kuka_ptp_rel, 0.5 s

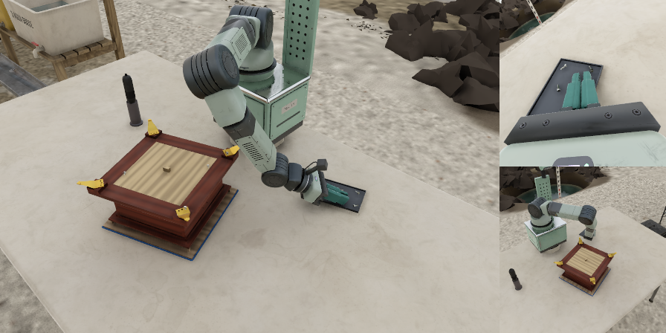R joints -26 80 28 114 90 34 -12, 81 403 781, -60 65 -47, 73 68 0, 6. Camera 862 762 1583, -56 -52 -64, -68 73 0

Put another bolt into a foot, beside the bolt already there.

PTP_REL {A1 0.20, A2 -1.77, A3 0.64, A4 1.38, A5 0.51, A6 -0.35, A7 0.45}
GRIP(9.9)
